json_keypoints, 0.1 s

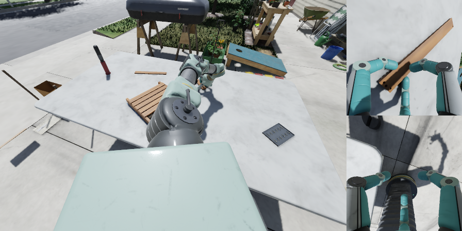R 649 -111 891, 0 0 -100, -59 -81 0, 66, tips 0 -41 143, 36 21 143, -35 21 143. L 326 847 772, -15 54 -83, -21 80 56, 31, tips 0 21 130, 23 -10 132, -23 -10 132. Base. Head 85 50. Camera 33 80 1345, 5 63 -77, 100 -9 0
{"right": {"points": [649.1, -111.1, 1010.7, 673.9, -76.1, 890.6, 623.4, -146.1, 890.8], "thumb": [0.0, -41.1, 143.3], "index": [35.6, 20.7, 142.8], "middle": [-35.5, 20.8, 142.9]}, "left": {"points": [343.6, 782.6, 871.2, 320.7, 867.8, 786.0, 331.6, 826.9, 757.5], "thumb": [0.0, 20.6, 129.9], "index": [22.7, -10.2, 132.0], "middle": [-23.1, -9.7, 132.0]}, "base": [0.0, 0.0, 0.000], "head": [1.485, 0.881]}

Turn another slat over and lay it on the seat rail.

{"right": {"points": [649.0, -111.1, 1010.7, 673.7, -76.4, 890.6, 623.6, -145.9, 890.8], "thumb": [0.0, -41.1, 143.4], "index": [35.5, 20.8, 142.9], "middle": [-35.3, 20.8, 143.0]}, "left": {"points": [350.8, 755.2, 874.3, 330.5, 829.4, 780.5, 338.5, 799.3, 761.9], "thumb": [0.0, 20.4, 129.8], "index": [15.0, -8.9, 128.9], "middle": [-15.3, -8.5, 128.8]}, "base": [0.1, -0.1, -0.001]}
